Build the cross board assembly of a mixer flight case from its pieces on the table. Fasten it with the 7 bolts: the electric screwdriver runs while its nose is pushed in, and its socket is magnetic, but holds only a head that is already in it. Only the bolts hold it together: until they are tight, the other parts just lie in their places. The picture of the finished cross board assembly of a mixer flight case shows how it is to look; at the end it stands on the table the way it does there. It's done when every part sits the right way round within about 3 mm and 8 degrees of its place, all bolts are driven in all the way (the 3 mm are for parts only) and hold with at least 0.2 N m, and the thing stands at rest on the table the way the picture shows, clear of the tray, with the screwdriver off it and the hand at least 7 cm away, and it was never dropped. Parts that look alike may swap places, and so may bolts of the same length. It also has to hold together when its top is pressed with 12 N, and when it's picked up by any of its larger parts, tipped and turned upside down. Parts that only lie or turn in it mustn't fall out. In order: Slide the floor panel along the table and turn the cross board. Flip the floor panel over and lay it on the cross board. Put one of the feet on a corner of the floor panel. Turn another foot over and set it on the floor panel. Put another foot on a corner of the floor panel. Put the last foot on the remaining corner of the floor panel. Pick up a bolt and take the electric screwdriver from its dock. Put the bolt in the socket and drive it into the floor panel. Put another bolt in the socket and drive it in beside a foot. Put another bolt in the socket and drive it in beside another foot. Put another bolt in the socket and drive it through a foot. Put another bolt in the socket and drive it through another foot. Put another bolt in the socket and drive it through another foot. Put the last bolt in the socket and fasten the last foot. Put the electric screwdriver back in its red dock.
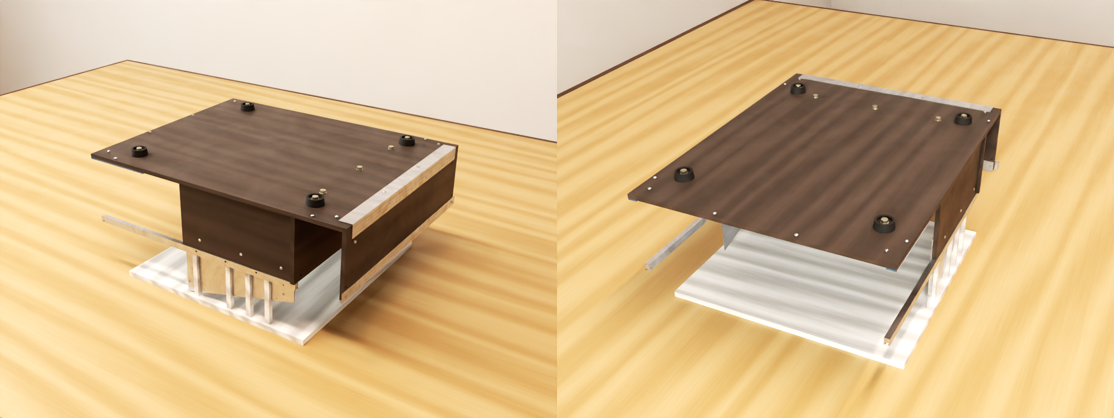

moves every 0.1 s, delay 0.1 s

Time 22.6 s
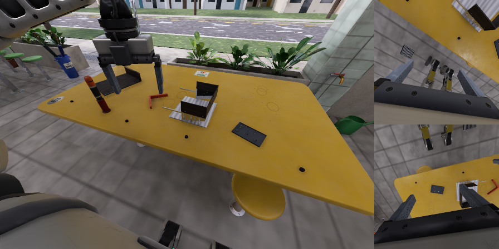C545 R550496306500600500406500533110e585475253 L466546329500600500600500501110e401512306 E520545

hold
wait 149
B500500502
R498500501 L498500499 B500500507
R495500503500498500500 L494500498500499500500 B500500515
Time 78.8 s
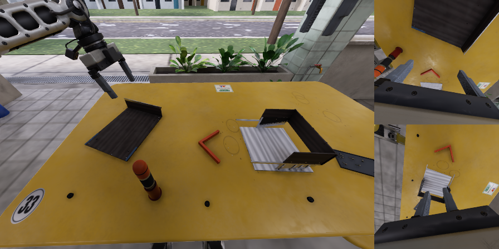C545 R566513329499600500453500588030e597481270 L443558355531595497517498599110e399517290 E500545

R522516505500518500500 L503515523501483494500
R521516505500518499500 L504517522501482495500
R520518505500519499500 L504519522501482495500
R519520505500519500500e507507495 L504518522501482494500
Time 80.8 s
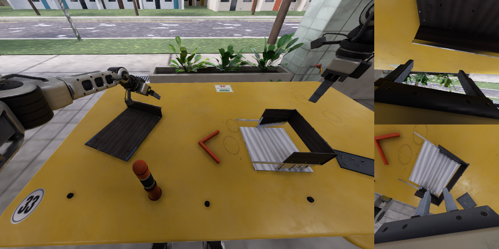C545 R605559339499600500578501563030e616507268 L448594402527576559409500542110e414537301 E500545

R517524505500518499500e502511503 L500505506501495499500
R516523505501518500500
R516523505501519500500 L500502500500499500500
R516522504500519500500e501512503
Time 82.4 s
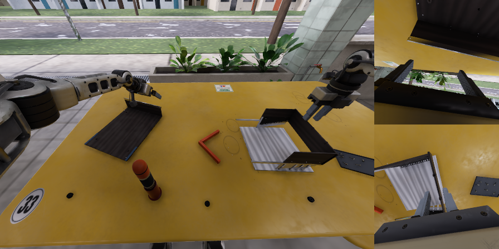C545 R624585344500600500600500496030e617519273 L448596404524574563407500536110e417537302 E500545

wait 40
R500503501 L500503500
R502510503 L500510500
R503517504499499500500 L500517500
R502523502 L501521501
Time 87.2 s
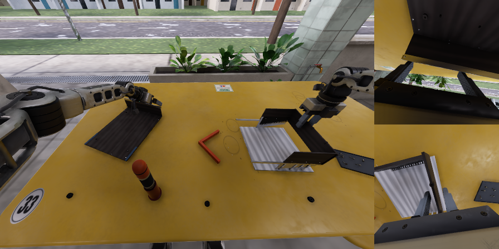C545 R625599345500600499600500497030e615524276 L447606401524574562407500536110e417543301 E500545

R500514501501500500469 L489502476e473483489
R500507501 L488503474
L489503474
L491503474
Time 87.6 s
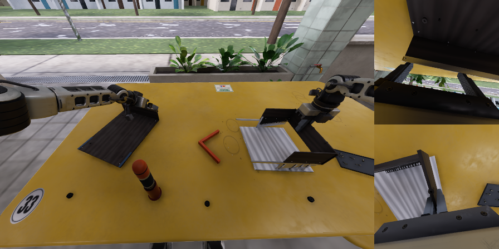C545 R625604346500600500600500497004e614527277 L443606392524573563407500536110e406537297 E500545

R501500500500500500500 L491502474
L491502475
L490502476
L490502475
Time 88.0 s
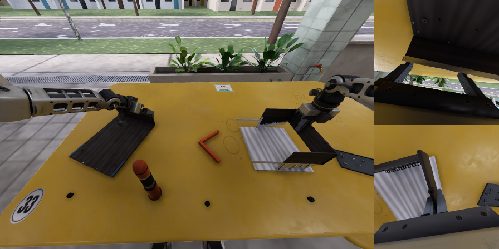C545 R625604346500600500600500497004e614527277 L440606382524574563407500536110e398532291 E500545

L489502476
L491502480
L494502486
L497502492
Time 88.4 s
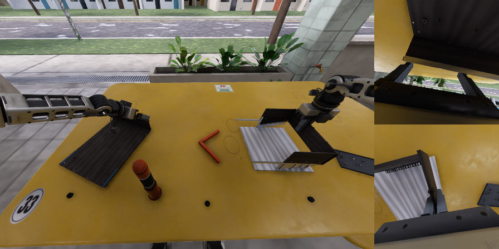C545 R625604346500600500600500497004e614527277 L436606373524574563407500536110e390531284 E500545

hold
hold
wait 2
R500499500
R500495499500501500500
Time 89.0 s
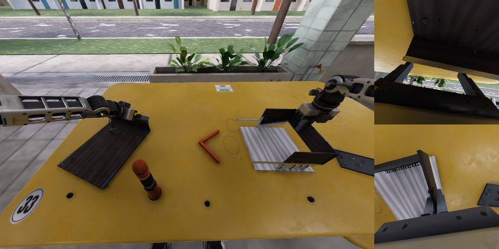C545 R625604346500600500600500497004e614527277 L436606372525574563407500537110e389531283 E500545

R499490498500502500500
R496489497500504501500
R493491494499507502500
R493495491499510502500
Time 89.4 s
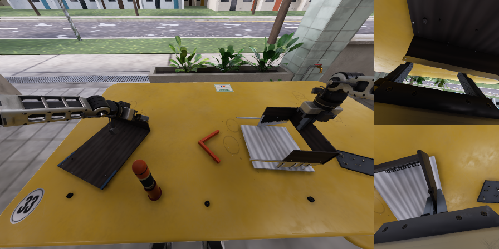C545 R624601344501600500600499492004e615525276 L435606372524574563407500536110e389531283 E500545

R492497489499512502500
R490498488499514502500
R489498487499515502500
R488498486499517502500
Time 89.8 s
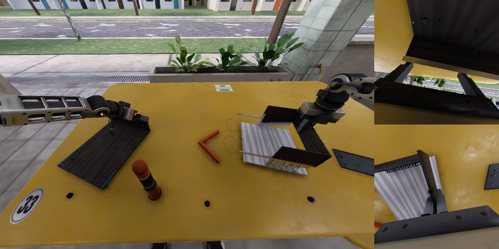C545 R621600340500600499597499476004e618524271 L435606372524574563407500537110e389531283 E500545

R488498485499518502500
R488498486500518501500
R489498486500518501500
R489498486500518502500
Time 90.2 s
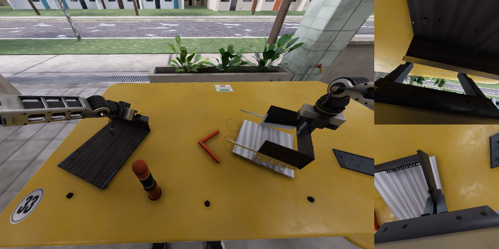C545 R616600334501600500585499448004e621524266 L435606372525574563407500537110e389531283 E500545

R489498485499518502500
R489498485500518502500
R489498486500518502500
R488499486500518502500
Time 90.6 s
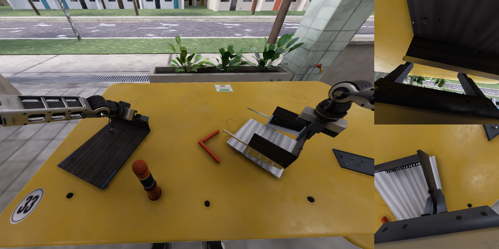C545 R612600327500600499567500426004e624524260 L435606372525574563407500537110e389531283 E500545

R488499486500518502500
R489498486500518502500
R489497486500518501500
R489498486501518501500
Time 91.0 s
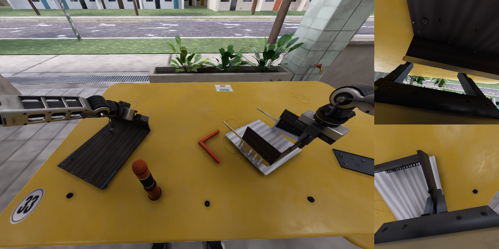C545 R607600321499600499544499410004e626525255 L435606372525574563407500537110e389531283 E500545

R489499486501517502500
R490499488501516502500
R491499489500515501500
R492499490500513501500
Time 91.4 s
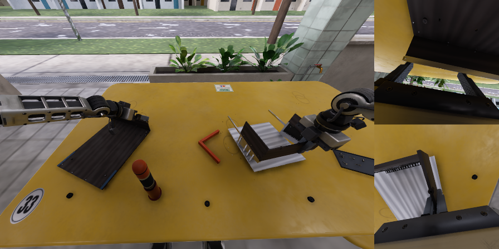C545 R603600316499600499520500402004e627527250 L435606372525574563407500537110e389531283 E500545

R492499491501511501500
R494501494502509501500
R496504496501507501500
R498507497501504501500
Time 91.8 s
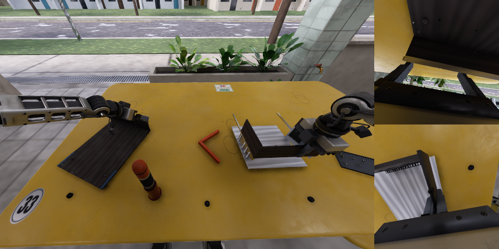C545 R600601312499600500504500400004e628528248 L435606372525574563407500537110e389531283 E500545

R499508499
R499505501
R499501501501500500500
hold
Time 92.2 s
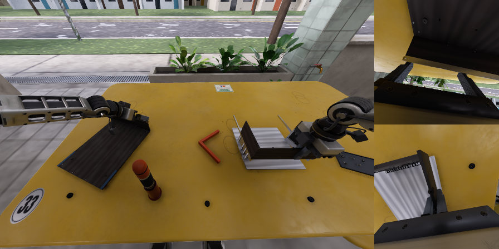C545 R600604312499600500501500400004e628528248 L436606372525574563407500537110e389531283 E500545

R500500500
hold
hold
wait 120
R500501500500501499526 L500498500
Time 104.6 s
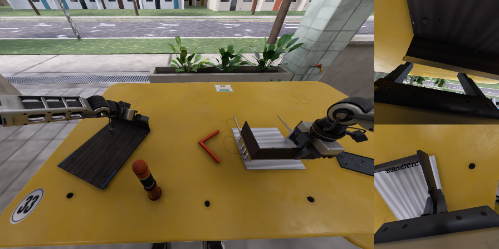C545 R600604312499600500501500400004e628528248 L436606372524574563407500537110e389531283 E500545

L500492501
R500497500500500500500 L501481503
R500488500 L502472505499498500500e500484500
R500479499e501499494 L500474505498495500483
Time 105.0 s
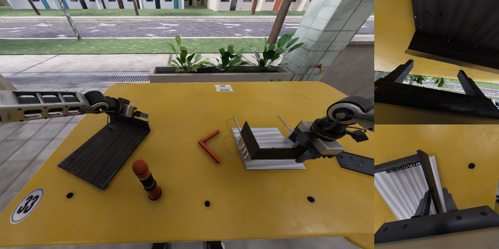C545 R600603312499600500501500400030e628528248 L436600373524574562407500536110e388530282 E500545

R500473499 L496486503497489500500e504490503
R499469499 L493496500495485501470
R496463501 L493494502495483501500
R489462502 L493498501494483501484
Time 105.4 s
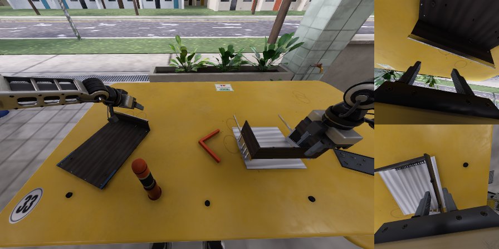C545 R599589312499600500501500400030e628527246 L434593374513578561402501519076e390524283 E500545

R481459505 L492498501494483501500
R476457506e496482517 L492497500494483500488
R474457505 L493497499494483500500
R473458505 L493498499494482500496
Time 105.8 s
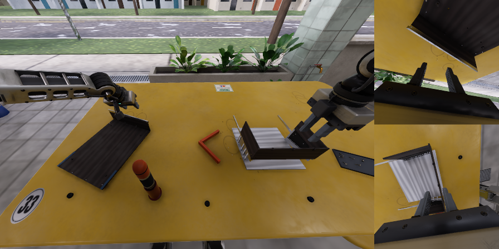C545 R591573313499600500501500400030e627525250 L431594374498583555400501493048e393524287 E500545

R472459505 L493499500494482499500
R467467505e488478522 L493497500494483498500
R459483506 L493497499494483498500
R457496508 L494499500495483498500
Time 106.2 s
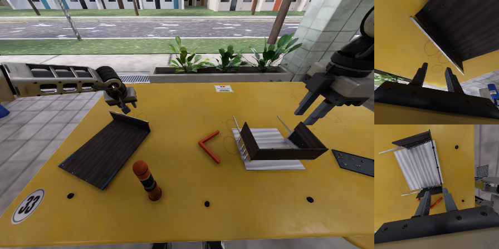C545 R578557315500600500501500400030e623516259 L428593373486588545405502467044e398522291 E500545

R461503508 L494500500495483498500
R470505506 L494502499494483498500
R478504504 L494502499495483497500
R486503502 L495504499495483497500
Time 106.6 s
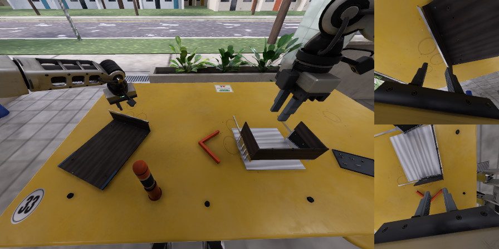C545 R562558318500600499501499400030e616510270 L425593373479592533417501444044e402522294 E500545

L495505499496483497500
R499501500 L495504499496483496500
L494503499496483495500
L494503500497483495500
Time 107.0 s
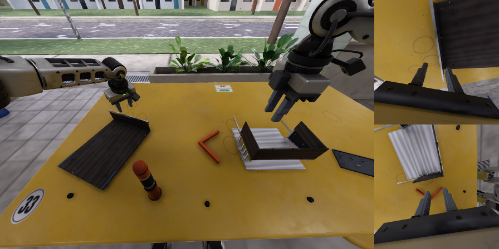C545 R560559319499600500501500400030e615510272 L422595373477595521434501425044e406524297 E500545

L495503500497483496500
L496503500497485496500
L497503500497487496500
L497502500498490497500
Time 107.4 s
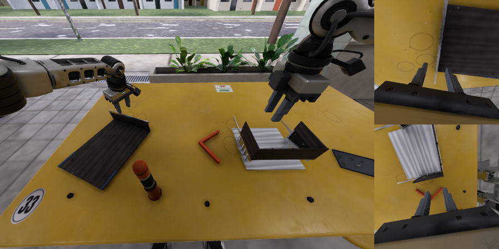C545 R560559319499600500501500400030e615510272 L420596373480597512454501411044e410526299 E500545

L497502499498493499500
L499501500499496499500
hold
hold
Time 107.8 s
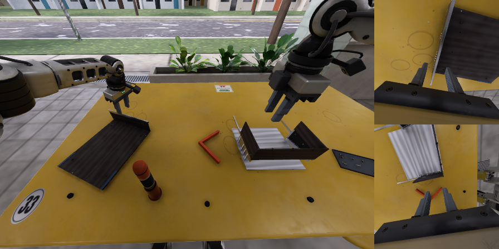C545 R560559319499600500501500400030e615510272 L420597373481598508463500407044e412528300 E500545

hold
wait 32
L500502500
L499508500
L499515500
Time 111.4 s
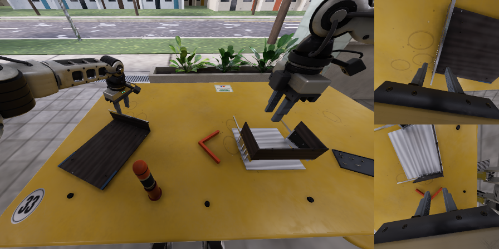C545 R560559319499600500501500400030e615510272 L420597373481598508462500407044e412528300 E500545

L499519500
L500522500
L500523501
L500524500
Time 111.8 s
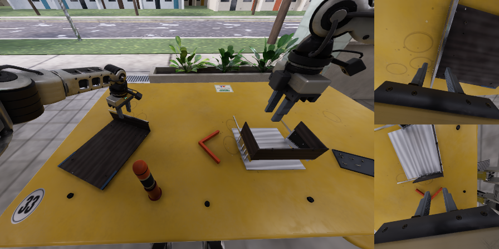C545 R560559319499600500501500400030e615510272 L419606373481598508462500407044e413532301 E500545

L500523500
L500522500
L500518500
L500513500
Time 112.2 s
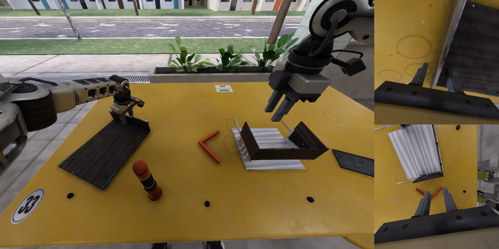C545 R560559319499600500501500400030e615510272 L419616373481598508462500407044e416538301 E500545

L500506500
L500502500
hold
L500500500500500500460
L500500500500500500460
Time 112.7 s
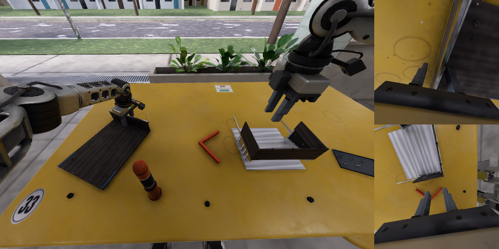C545 R560559319499600500501500400030e615510272 L419618373481598508462500407044e417540301 E500545

L500500500500500500460
hold
hold
hold
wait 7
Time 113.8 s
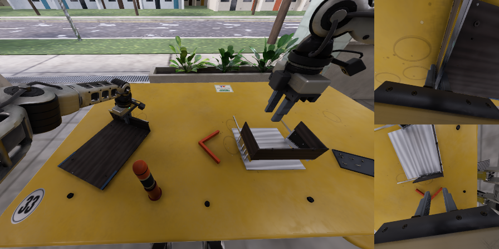C545 R560559319499600500501500400030e615510272 L419618373481598508463500407008e417540301 E500545

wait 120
R499499500500499500500 L500498500
R497496501500497499500 L500493500
R495492501501494498505 L500486500
R492487501501491497500 L499478500
R489483502501488497503 L500474500
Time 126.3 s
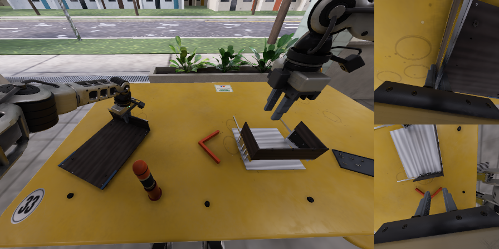C545 R559558319500600500504500400030e614509273 L419616373481598508463500407008e416539301 E500545

R488480502502485496500 L501470500500500500500
R487479502502483495504e486484508 L504467502500500498500
R486478503502482494500 L509462504501500495500
R485478504502482495500 L513459507503500492500
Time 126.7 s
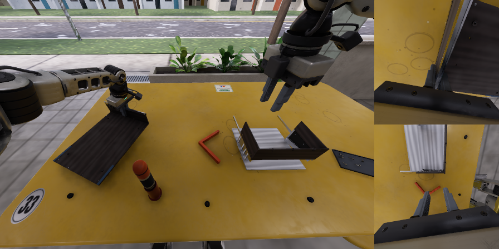C545 R554550320506600503524501403033e609503277 L420605373482598510462502407008e412532300 E500545

R486478503502482495500 L516456510505500489500
R486478503502482495500 L519455512505500487500
R484477503503483495500 L521455512506500486500
R484477504503483496505 L523455512507500485500
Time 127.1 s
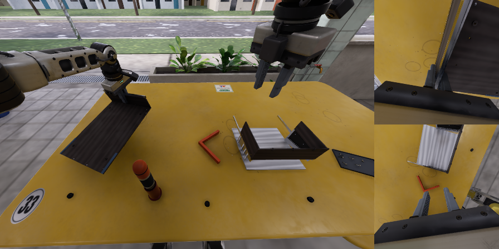C545 R547539321513599509552501415035e602497280 L427585378499599517464515408008e410524299 E500545

R484477504504482496500 L523455510507500484500
R485477504504482496497e486481497 L523457508507500484500e497487496
R485477504504482496500 L523458506507500484500
R484478504505482497500e487484497 L523460503507500484500
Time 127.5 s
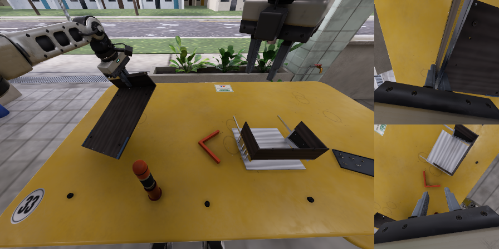C545 R540529323515597518573501431037e595491281 L437565382521593528470534411008e408519297 E500545

R483479505505483498500 L524462501507500484500
R482479505505483498500 L523465499507500484500
R480480505505482498500 L523467495507500484500
R479481504505482498500 L522469492507501484500
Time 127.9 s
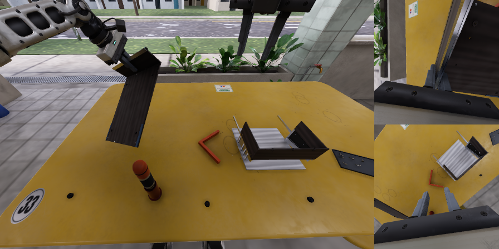C545 R533520325513595529588502453037e590485281 L447549383543582539481550416008e403517294 E500545

R479482504505482498500 L522471489507501484500
R478484505506482499500 L523473487506501484500
R476486506506483500500 L523475484506500484500
R475488505506483500500 L522477481507500483500
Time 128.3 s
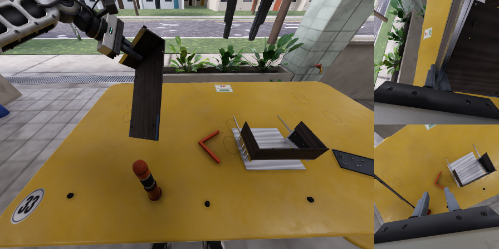C545 R524512327507592539598502479037e585483282 L457537379561564547494563423008e396519289 E500545

R474489505506482500500 L521480479507500483500
R474490505506482500500 L521483478507501484500
R473490505505482500500 L520487478507501485500
R473489505505483500500 L517489479506500486500
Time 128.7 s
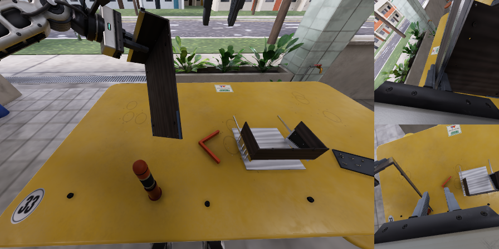C545 R512507329495588547600502505037e581482284 L466528371573542553510571430008e389523282 E500545

R472489504506483501500 L515492480505500488500
R473490503506483501500 L514494482504501489500
R477492503505485500500 L511496485504500491500
R481494503504489500500 L508497488503500493500
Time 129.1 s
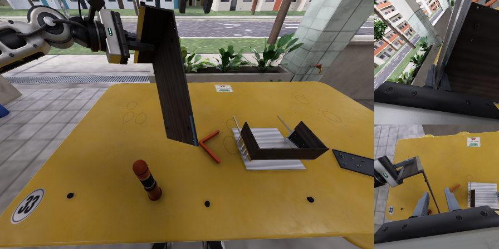C545 R500502331482584551595501531037e576482286 L473524362579523556524574437008e384527277 E500545

R485496502503492501500 L506498491502501495500
R490498501502494501500 L504498494500501496500
hold
R499500500 L501499499
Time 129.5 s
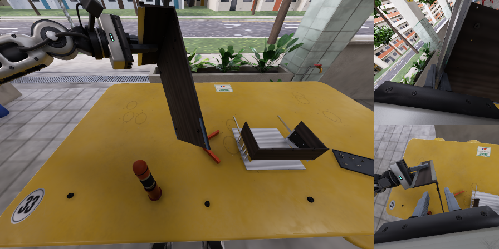C545 R494501332475582552590500544037e573483287 L476524358581514557529574439008e383529275 E500545

hold
hold
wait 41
R500502501500500501500
R501507504499500503500
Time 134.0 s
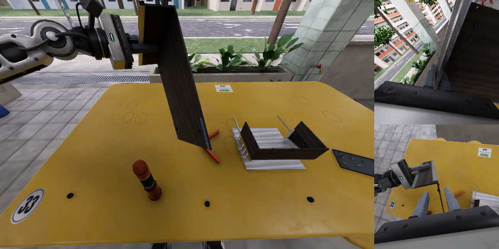C545 R494501332475582552590500544037e573483288 L476523358581514557529574439008e383528275 E500545

R500512507499500505500
R499515509499500504500e507507503
R497516510
R495515510500500501500
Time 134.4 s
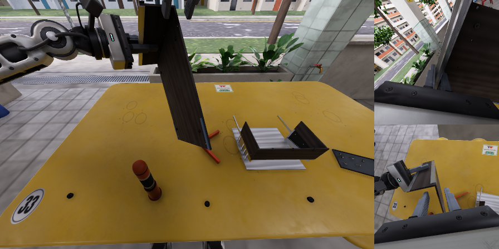C545 R493506335470581551590506544037e575486289 L476523358581514557529574439008e382528275 E500545

R494515510
R494515509
R494514508
R495512508
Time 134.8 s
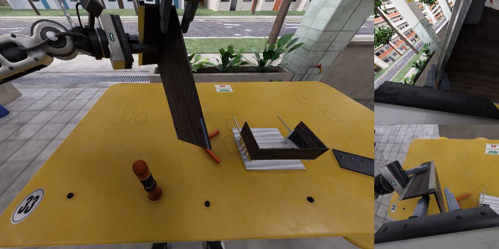C545 R491513339470581551590506544037e574489291 L476523358581514557529574439008e383528275 E500545

R497509506
R498505502
hold
hold
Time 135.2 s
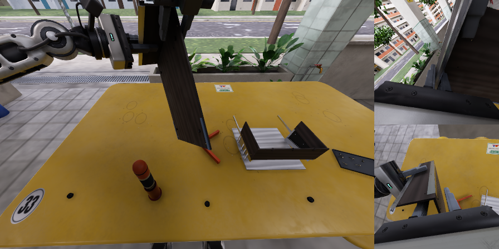C545 R490516341470581551590506544037e573490293 L476523358581514557529574439008e383528275 E500545

R501499500500500500462
hold
hold
R499500500 L500500500499500499500
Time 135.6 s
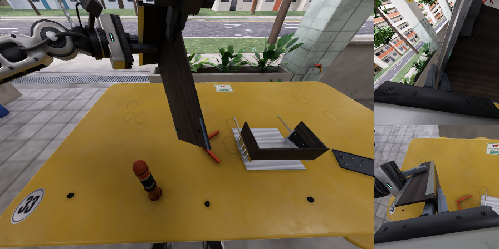C545 R490516341470581551590506544007e573490293 L476523358581514557529574439008e383528275 E500545

hold
hold
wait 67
L500499500500500500532
hold
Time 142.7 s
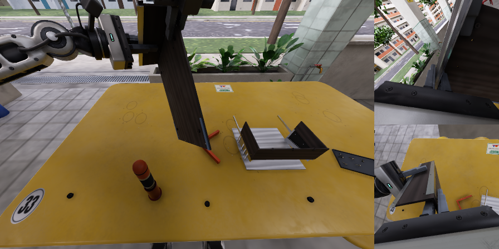C545 R490516341470581551590506544007e573490293 L476524358581514556529574439008e383529275 E500545

hold
hold
L498501498
L492500494
